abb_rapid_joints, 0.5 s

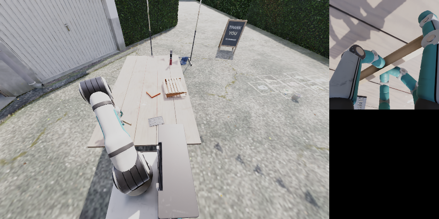R joints 61 52 87 0 41 58, 354 -522 842, 0 0 -100, -47 -88 0, 7, tips 0 -11 133, 89 -29 145, 6 10 133, -6 10 133, -89 -29 145. Torso joints 723. Base. Head -92 49. Camera -61 105 1667, -2 -66 -75, -100 3 0
MoveAbsJ [60.7,52.5,86.6,0.1,40.6,57.6], vmax, fine, tool0;
g_MoveTo 7.2;
Set_thumb [0.0,-11.4,132.6];
Set_index [89.4,-29.1,144.7];
Set_middle [6.4,9.8,132.9];
Set_ring [-6.3,9.9,132.7];
Set_little [-89.5,-29.3,145.1];
Set_torso [723.3];
Set_base [0.0,0.0,0.0];
Set_head [-92.0,48.7];

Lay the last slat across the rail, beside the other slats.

MoveAbsJ [60.7,48.3,87.5,0.2,44.1,57.6], vmax, fine, tool0;
g_MoveTo 0.0;
Set_thumb [0.0,-1.5,125.3];
Set_index [89.1,-29.1,144.9];
Set_middle [2.2,1.5,125.9];
Set_ring [-2.8,1.0,126.0];
Set_little [-89.7,-29.5,145.0];
Set_base [0.1,0.0,0.0];
